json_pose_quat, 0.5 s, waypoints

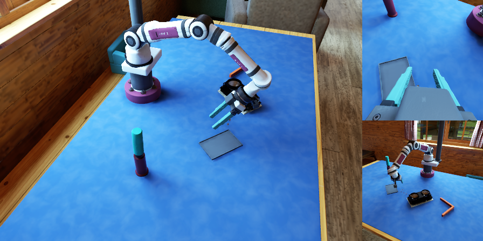R 379 -145 65, -58 -27 -77, -42 91 0, 52. Camera 486 -901 814, -22 67 -71, 95 31 0
{"arm": {"position": [0.379, -0.145, 0.065], "rotation": [0.334, 0.200, -0.918, 0.072], "gripper": 0.052}}

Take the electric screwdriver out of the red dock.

{"arm": {"position": [0.279, -0.291, 0.154], "rotation": [0.284, 0.405, -0.860, 0.124], "gripper": 0.054}}
